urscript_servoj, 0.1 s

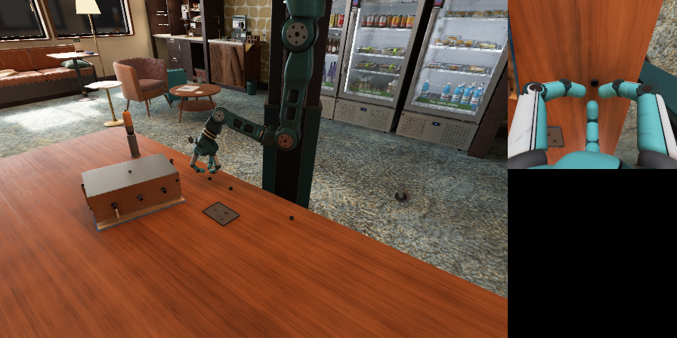R joints 99 -4 112 25 -76 143, 73 -330 38, 1 0 -100, -49 87 0, 21, tips 0 -20 136, 16 9 136, -16 9 136. Torso joints 689. Base. Camera 1019 -18 616, -86 -11 -50, -13 99 1
servoj([1.7314, -0.0637, 1.9504, 0.4291, -1.3294, 2.4901])
rq_move(218)
set_thumb([0.000, -0.020, 0.136])
set_index([0.016, 0.009, 0.136])
set_middle([-0.016, 0.009, 0.136])
set_torso([0.689])
set_base([0.000, 0.000, 0.0000])

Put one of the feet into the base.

servoj([1.7396, -0.0879, 1.8910, 0.4410, -1.2530, 2.4473])
rq_move(245)
set_thumb([0.000, -0.014, 0.132])
set_index([0.006, 0.003, 0.130])
set_middle([-0.006, 0.003, 0.130])
set_base([0.000, 0.000, 0.0002])
